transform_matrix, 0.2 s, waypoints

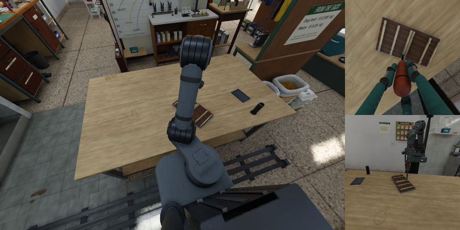R 500 -122 186, 0 0 -100, -3 -100 0, 33. Base. Camera 8 148 791, 54 -16 -83, -29 -96 0
matrix: 1.000 -0.028 -0.004 0.500 -0.028 -1.000 -0.002 -0.122 -0.003 0.002 -1.000 0.186; gripper: 0.033
base: 0.000 0.000 0.000

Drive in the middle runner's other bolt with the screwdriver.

matrix: 1.000 -0.028 -0.001 0.500 -0.028 -1.000 0.003 -0.122 -0.001 -0.003 -1.000 0.187; gripper: 0.000
